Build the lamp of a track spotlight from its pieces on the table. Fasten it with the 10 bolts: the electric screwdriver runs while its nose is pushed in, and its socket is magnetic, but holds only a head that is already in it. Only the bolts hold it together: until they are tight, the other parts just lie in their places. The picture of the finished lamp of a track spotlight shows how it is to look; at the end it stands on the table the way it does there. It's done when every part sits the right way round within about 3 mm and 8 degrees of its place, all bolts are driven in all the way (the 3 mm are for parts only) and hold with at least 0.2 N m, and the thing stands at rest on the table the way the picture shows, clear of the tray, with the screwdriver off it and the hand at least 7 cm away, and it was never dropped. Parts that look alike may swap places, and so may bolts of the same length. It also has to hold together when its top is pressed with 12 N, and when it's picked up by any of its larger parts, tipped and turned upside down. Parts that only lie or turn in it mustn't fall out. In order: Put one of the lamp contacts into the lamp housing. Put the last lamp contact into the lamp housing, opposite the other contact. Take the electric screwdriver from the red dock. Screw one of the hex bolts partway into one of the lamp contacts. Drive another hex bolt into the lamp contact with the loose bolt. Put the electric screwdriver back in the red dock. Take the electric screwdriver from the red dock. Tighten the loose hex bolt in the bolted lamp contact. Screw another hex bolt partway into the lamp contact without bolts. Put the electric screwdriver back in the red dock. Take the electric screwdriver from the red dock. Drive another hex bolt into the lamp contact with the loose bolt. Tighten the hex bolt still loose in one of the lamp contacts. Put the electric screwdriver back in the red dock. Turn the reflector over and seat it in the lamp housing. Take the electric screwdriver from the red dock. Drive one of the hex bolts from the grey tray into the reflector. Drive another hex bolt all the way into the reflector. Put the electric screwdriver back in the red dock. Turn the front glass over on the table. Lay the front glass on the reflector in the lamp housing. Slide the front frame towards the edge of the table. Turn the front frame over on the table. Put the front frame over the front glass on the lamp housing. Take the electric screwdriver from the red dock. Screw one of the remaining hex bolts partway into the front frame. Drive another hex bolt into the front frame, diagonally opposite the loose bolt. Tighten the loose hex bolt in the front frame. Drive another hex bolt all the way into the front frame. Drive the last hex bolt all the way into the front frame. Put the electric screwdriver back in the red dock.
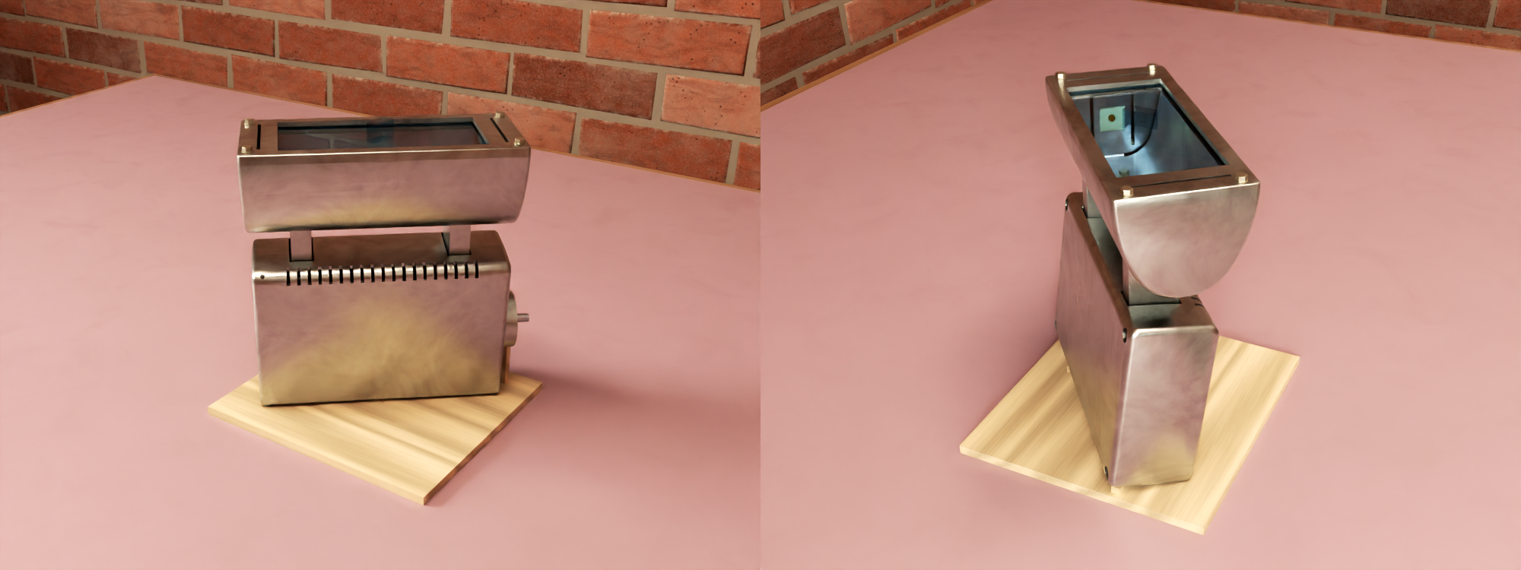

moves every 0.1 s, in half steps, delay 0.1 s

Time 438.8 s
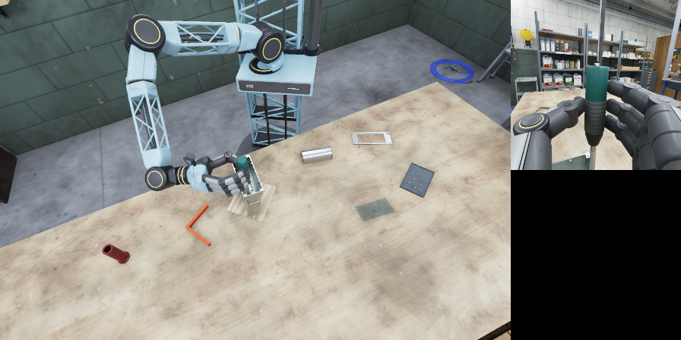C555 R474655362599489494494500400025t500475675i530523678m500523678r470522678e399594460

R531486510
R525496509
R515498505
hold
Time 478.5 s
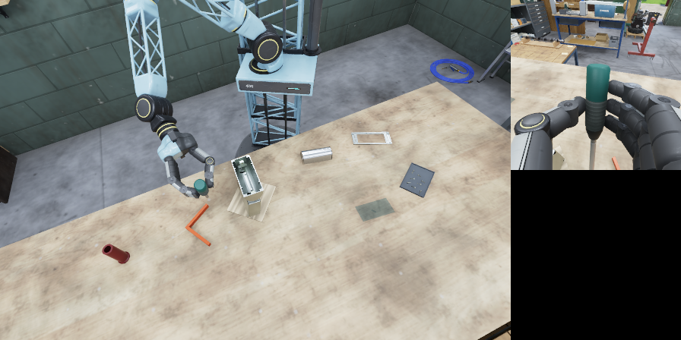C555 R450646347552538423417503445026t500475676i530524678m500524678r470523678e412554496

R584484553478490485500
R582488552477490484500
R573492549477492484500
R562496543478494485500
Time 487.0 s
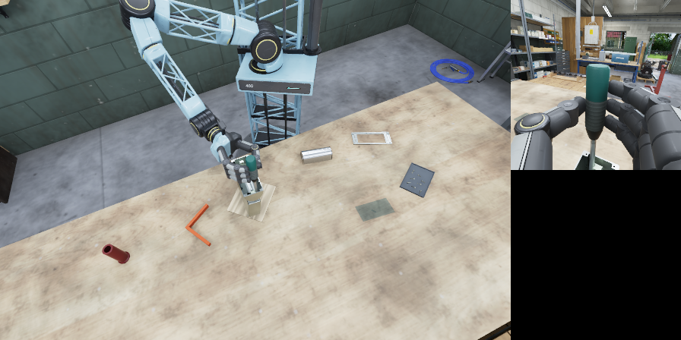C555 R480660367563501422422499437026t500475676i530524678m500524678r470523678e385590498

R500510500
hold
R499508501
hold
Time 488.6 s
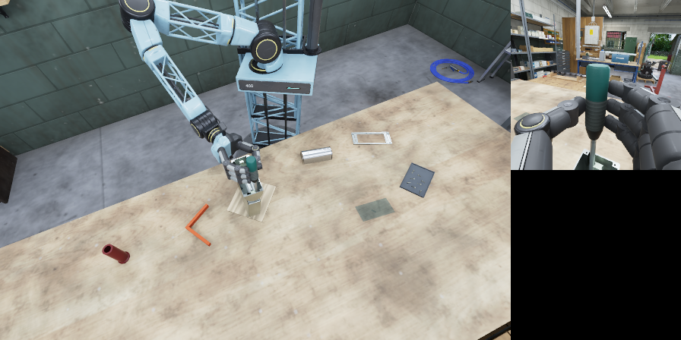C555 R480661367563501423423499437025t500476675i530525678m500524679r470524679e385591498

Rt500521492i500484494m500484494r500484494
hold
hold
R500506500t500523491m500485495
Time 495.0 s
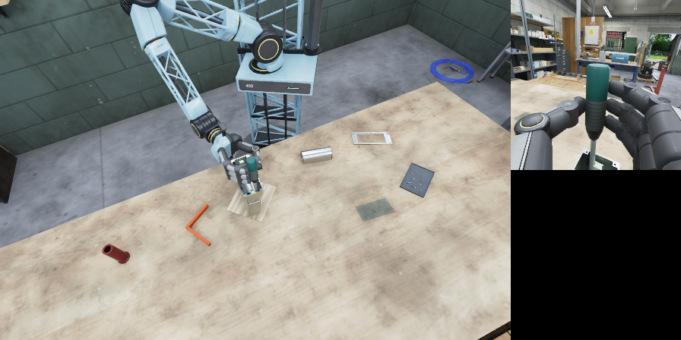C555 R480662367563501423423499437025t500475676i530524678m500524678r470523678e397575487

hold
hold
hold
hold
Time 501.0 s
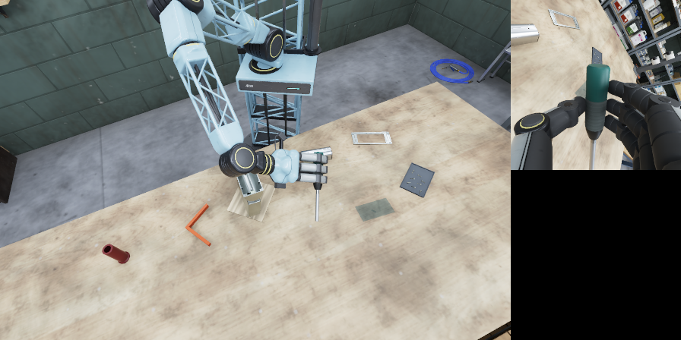C555 R535668364579557523562430463025t500475676i530524678m500524678r470523678e443566439

R559530508477452519500
R556532508477452519500
R558532509477452516500
R558534512477452516500
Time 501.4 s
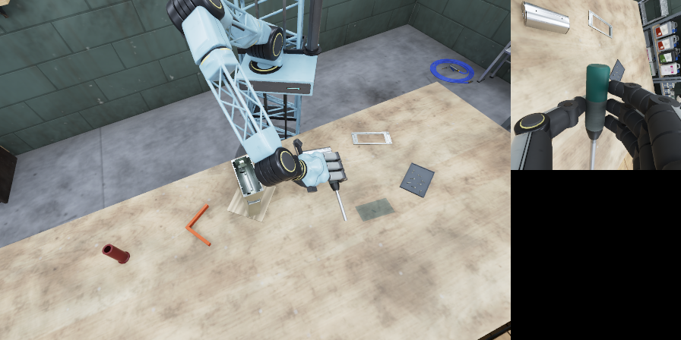C555 R547675366559572537577436501025t500475676i530524677m500524678r470523678e458568429

R558534512477452516500
R557534515477450516500e584500473
R555534515478450515500
R555534515478450515500
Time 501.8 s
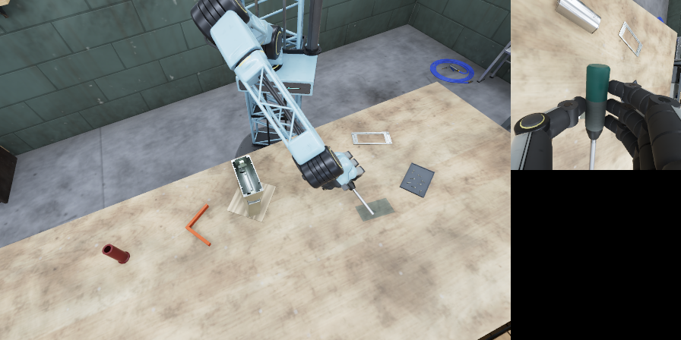C555 R559684369535584542576448540025t500475676i530524677m500524678r470523678e475570422

R555534515478450515500
R556534519478450515500
R554536520478450515500
R554538520478450515500
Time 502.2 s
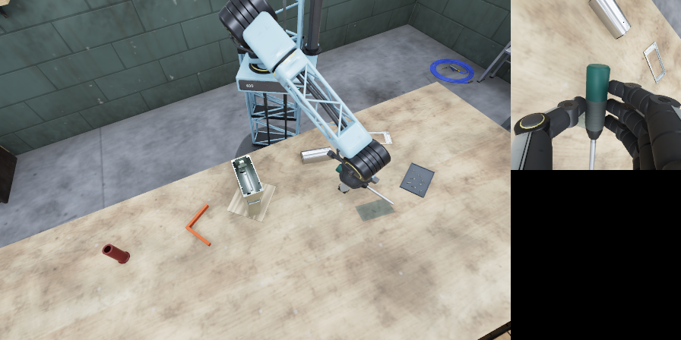C555 R570692373510592537559464573025t500475676i530524677m500524678r470523678e493571419

R556538522478450515500
R556538525478450515500
R554538526480450513500
R551540526480450513500
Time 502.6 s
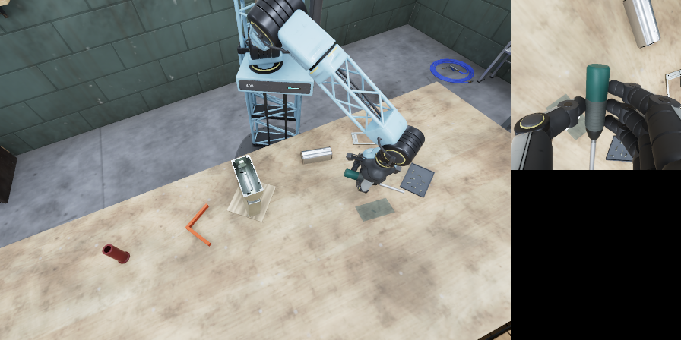C555 R581701377488597523529481594025t500475676i530524677m500524678r470523678e511572419

R549542526480452513500
R546542526483458514500
R539544521484464512500
R533544518487470509500
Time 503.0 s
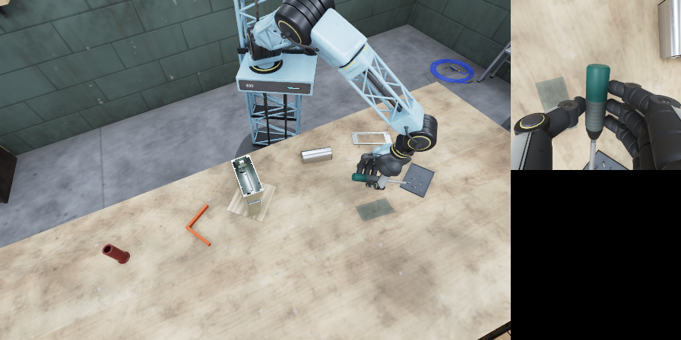C555 R591711381474596504498495600025t500475676i530524677m500524678r470523678e527574422

R526540516491478505500
R521534511494486503500
R513528505496492501500
R507520502
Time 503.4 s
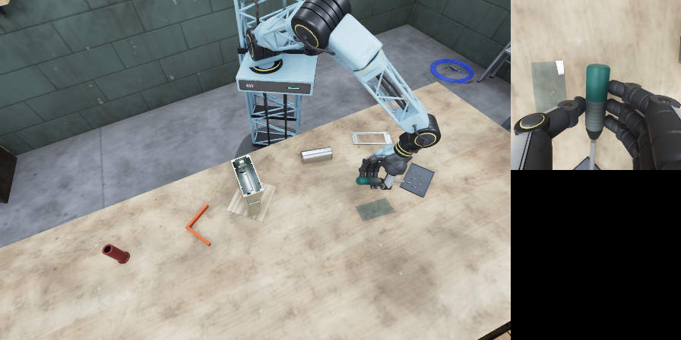C555 R596719383471595496486500599025t500475676i530524677m500524678r470523678e535578422

R504514502
R503508500
hold
hold
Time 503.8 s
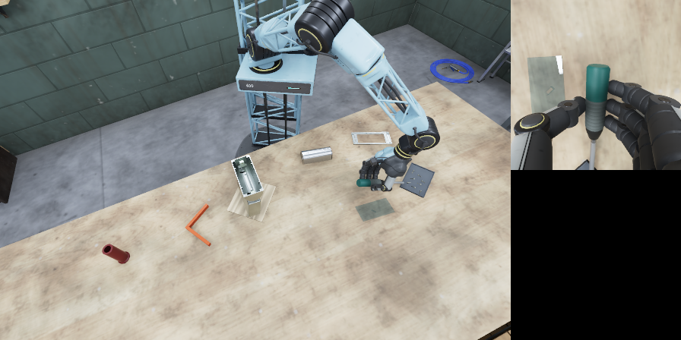C555 R597721383471596496486500599025t500475676i530524678m500524678r470523678e536580421

hold
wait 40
R501498499500498500500
R506500495500494500500
R513504491500492500500
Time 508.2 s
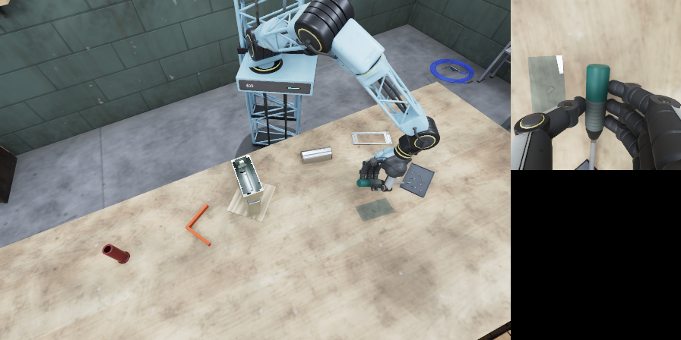C555 R597721383471596495484500599025t500475676i530524678m500524678r470523678e536580421

R516508491500492500500
R517508492500494500500
R516506496500494500500
R517504498500494500500
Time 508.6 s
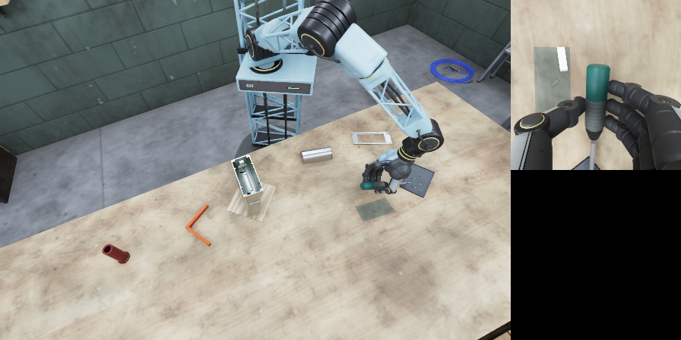C555 R601723381471596494479499598025t500475676i530524678m500524678r470523678e539583420

R521500499500494500500
R523500501
R525500507
R527496511497500503500
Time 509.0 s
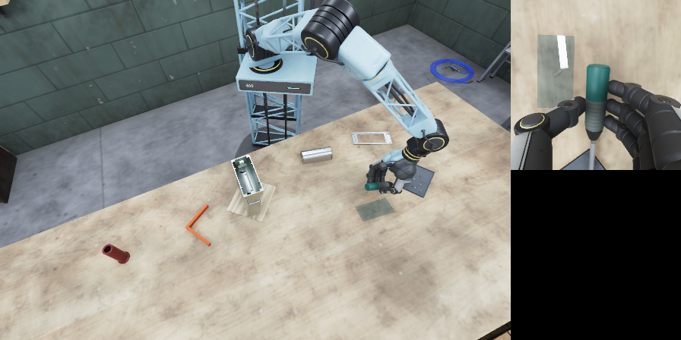C555 R606724381472596494477499597025t500475676i530524678m500524678r470523678e541585420

R531488512497502508500r500486496
R536478513495502518500
R543466514493502531500
R546462517493502531500
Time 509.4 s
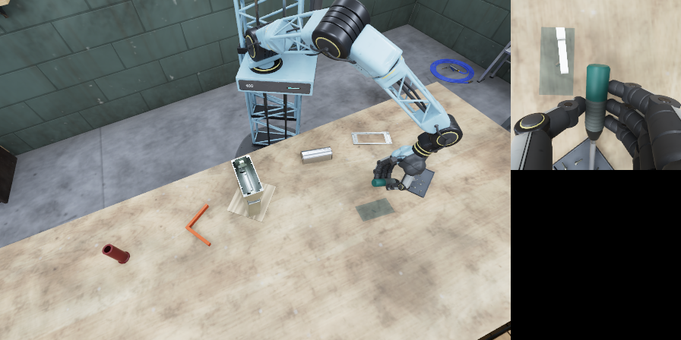C555 R613719384460591491478500598025t500475676i530524678m500524678r470523678e553588425

R540476517495504521500
R521500511498504504500
R503524506502502482500
R496534504505502470500
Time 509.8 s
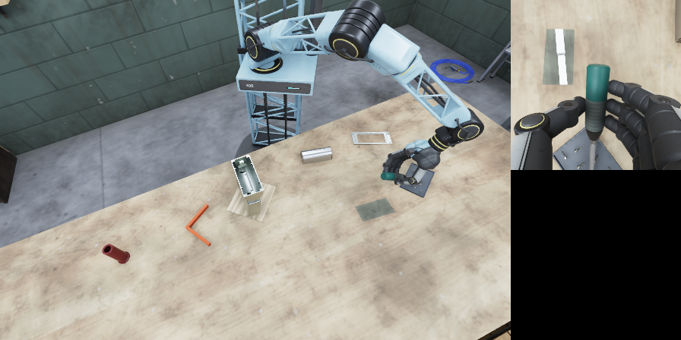C555 R619719386458591492480500598025t500475676i530524678m500524678r470523678e558590426

R501530507505504473500
R514520512503504483500
R521508516502506493500
R520500522500510497500
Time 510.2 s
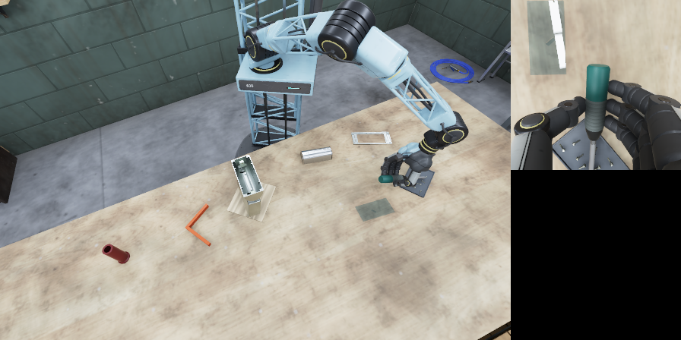C555 R621723389471596495484500599025t500475676i530524678m500524678r470523678e553589424

R519498532500520500500
R514498539501528501500t500523491
R511498544501534501500
R509498536500526500500
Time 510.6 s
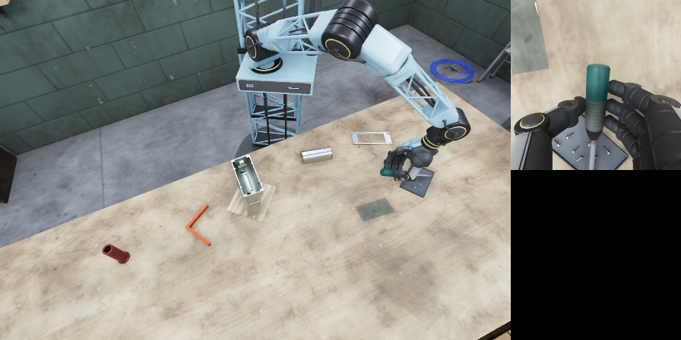C555 R625724397471596501503500600025t500475676i530524678m500524678r470523678e556589426

R508498509499504501500
R505500479501482501500
R506500456501466501500
R510498447500458500500
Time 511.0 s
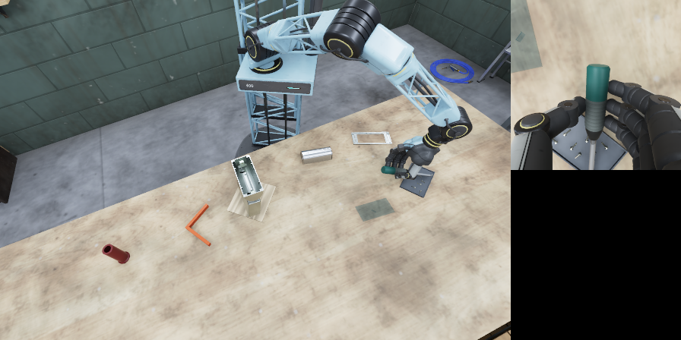C555 R626724394471596499494500600025t500475676i530524678m500524678r470523678e557590425

R517498451500456500500
R520500460499462501500e503522492
R516500474499472501500
R510498485499484501500
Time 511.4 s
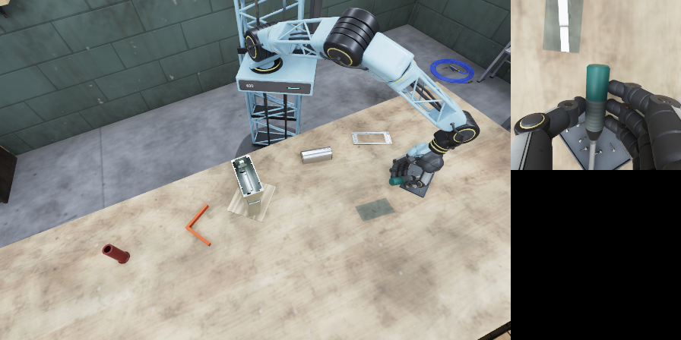C555 R630724385473596491467499594025t500475676i530524678m500524678r470523678e557595423

hold
hold
hold
Ri500485495
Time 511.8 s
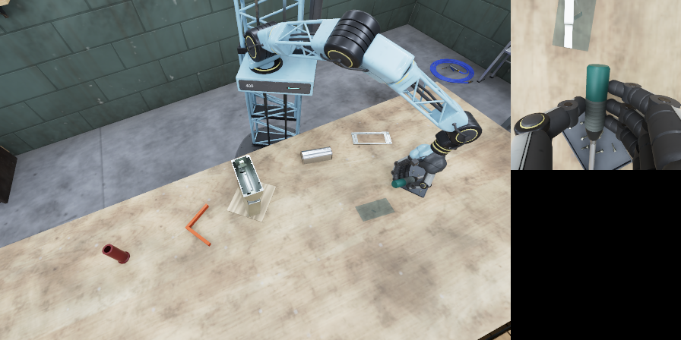C555 R631724384473596490464500593025t500475676i530524678m500524678r470523678e557595423

hold
R500498500500498500500
hold
hold
hold
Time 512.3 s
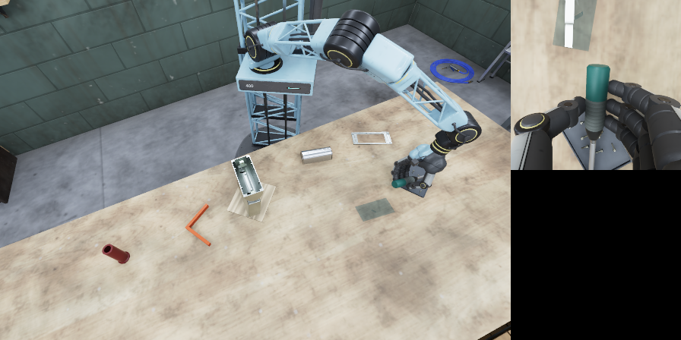C555 R631724384473596490464500593025t500475676i530524678m500523678r470523678e557595423

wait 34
R503498494499496501500
R511496482497486506500
R518494475496476507500
R521492472496470507500
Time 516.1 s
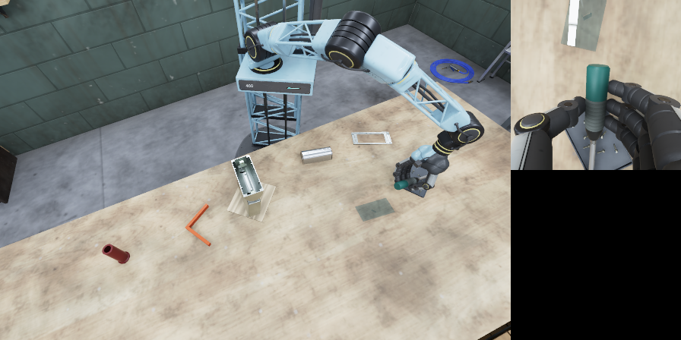C555 R633723381472595486455500589025t500475676i530524678m500523678r470523678e559597424

R518492475497474506500r500487496
R515496486497484503500
R512498492499490501500
R510498493499490501500
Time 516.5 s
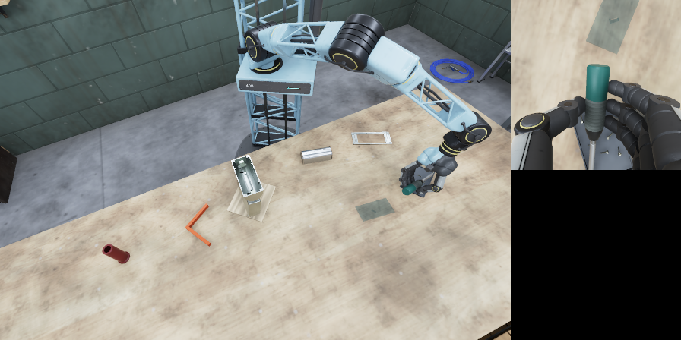C555 R636722377472594481443500582025t500475676i530524678m500523678r470523678e561599424

R510500493499492501500
R509502497499494501500
hold
hold
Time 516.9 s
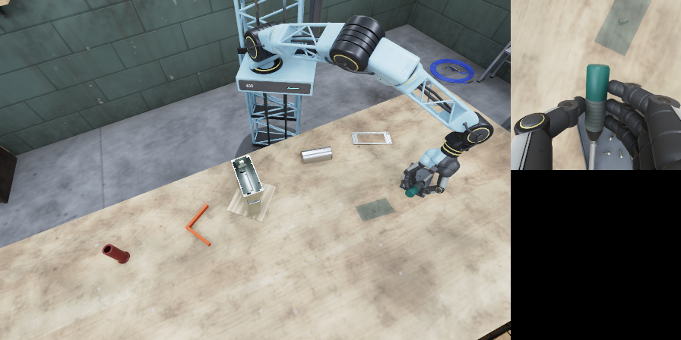C555 R637722375473594480439499579025t500475676i530524678m500523678r470523678e562600425

Ri500485494
hold
hold
hold
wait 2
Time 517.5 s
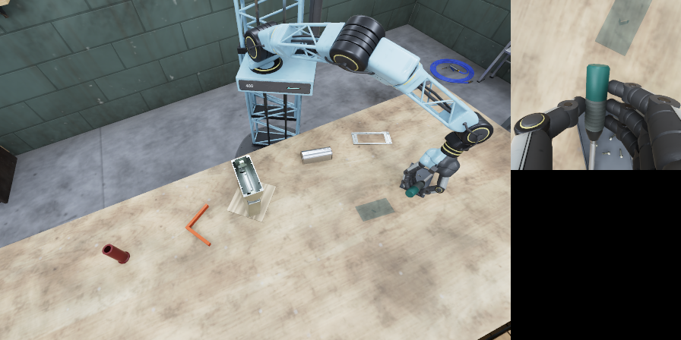C555 R637722375473594479439500579025t500475676i530524678m500523678r470523678e562599425

hold
hold
hold
hold
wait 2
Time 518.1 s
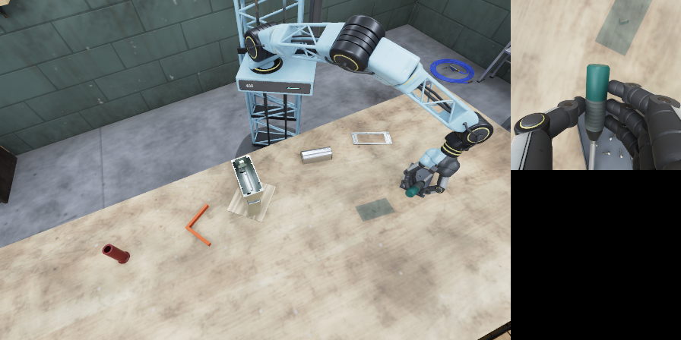C555 R637722375473594479439500579025t500475676i530524678m500523678r470523678e562599425

hold
hold
hold
hold
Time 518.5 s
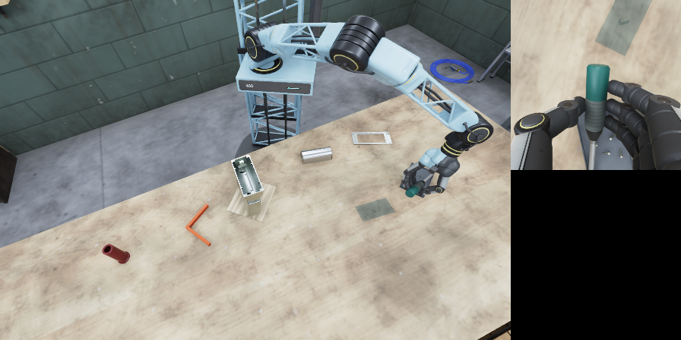C555 R637722375473594479439500579025t500475676i530524678m500523678r470523678e562599425

hold
hold
hold
hold
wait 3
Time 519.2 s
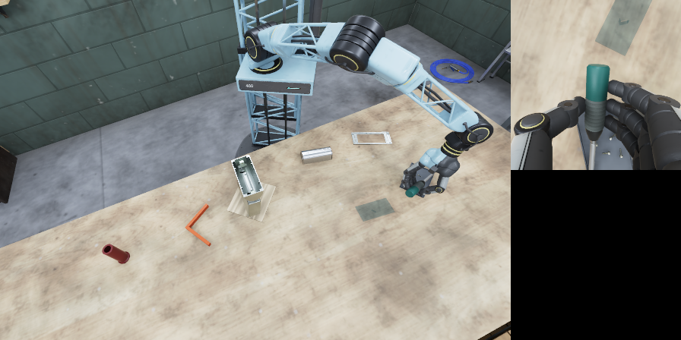C555 R637722375473594479439500579025t500475676i530524678m500523678r470523678e562599425

hold
hold
hold
hold
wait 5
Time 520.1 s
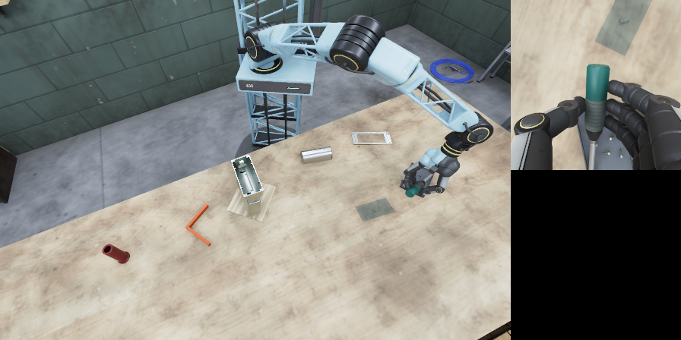C555 R637722375473594479439500579025t500475676i530524678m500523678r470523678e562599425

hold
Ri500484494
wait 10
R504500504
hold
R505502506499500501500
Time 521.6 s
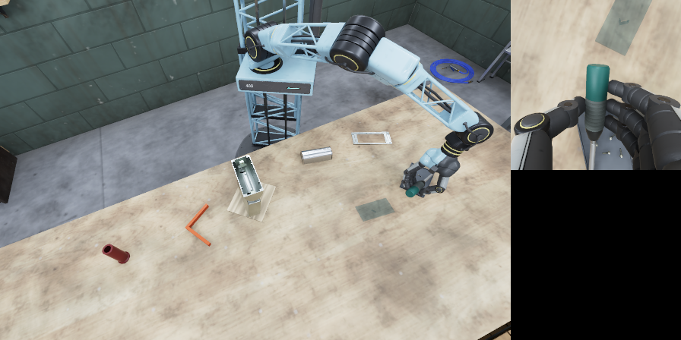C555 R638722375473594479439500579025t500475676i530524678m500523678r470523678e562599425

R505502506
R505502506
R505504506499500501500
hold
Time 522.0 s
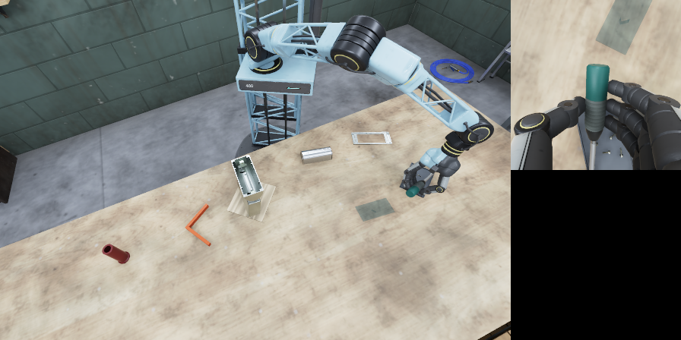C555 R638722376473594479439500579025t500475676i530524678m500523678r470523678e563600425

R504504504500502500500
R504506504
R503506506501500499500
R503506506500500497500
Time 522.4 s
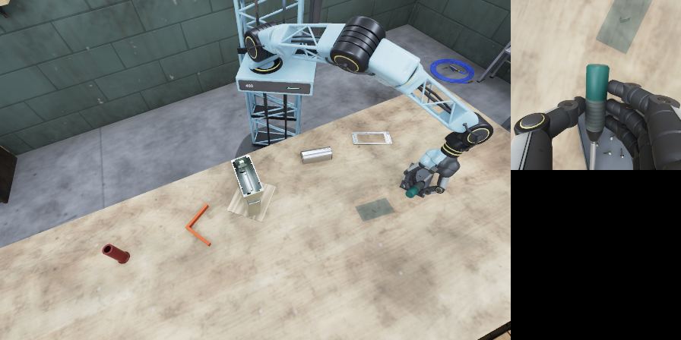C555 R638723376473594480439500579025t500475676i530524678m500523678r470523678e562600424

R503506506500502497500
R504506504501502499500r500487497
R504506504503500497500
R504506504
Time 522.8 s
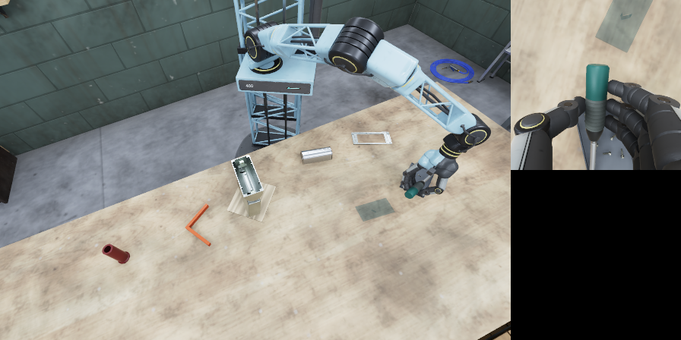C555 R638724375476595481439500579025t500475676i530524678m500524678r470523678e561600423

R504506507501500499500
R504506507501500499500
R503504506503502497500
R503502503
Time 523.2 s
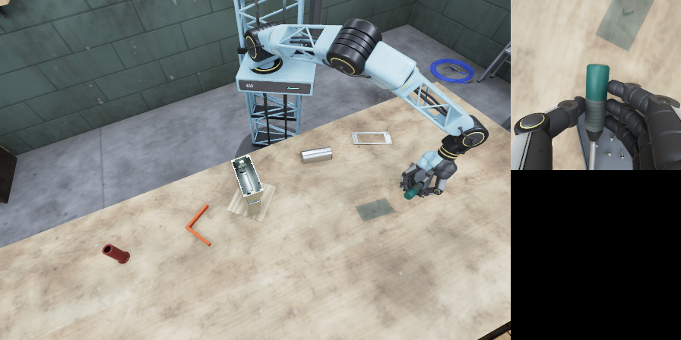C555 R638725376478596483439500579025t500475676i530524678m500524678r470523678e559600422

R501500501500500500500
R499496501r500487496
R497492500500500500500
R497492500
